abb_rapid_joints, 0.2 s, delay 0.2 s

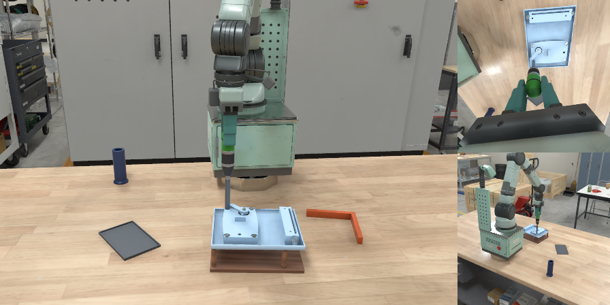R joints -8 16 -23 128 8 38 69, 343 -110 266, -1 -1 -100, 100 0 -1, 31. Camera 1257 -218 573, -93 11 -35, 11 99 1
MoveAbsJ [-7.6,15.6,-22.6,128.2,8.1,38.1,69.0], vmax, fine, tool0;
g_MoveTo 31.1;

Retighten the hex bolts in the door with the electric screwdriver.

MoveAbsJ [-8.1,14.3,-23.1,127.6,7.2,39.9,69.9], vmax, fine, tool0;
g_MoveTo 0.4;
